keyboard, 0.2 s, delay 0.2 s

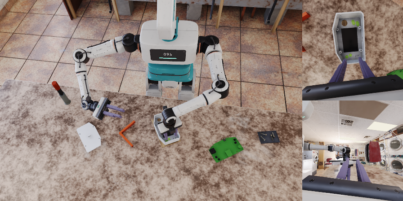R -257 1147 653, 87 -26 -42, -39 16 -91, 27. L 22 1330 588, 4 100 0, 93 -3 38, 48. Base. Camera 2176, -6 84 54, 100 7 0

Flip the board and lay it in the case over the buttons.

R> d12 r5 s1 k3 q2 j7 L> d28 r4 s6 q8 j1 z36
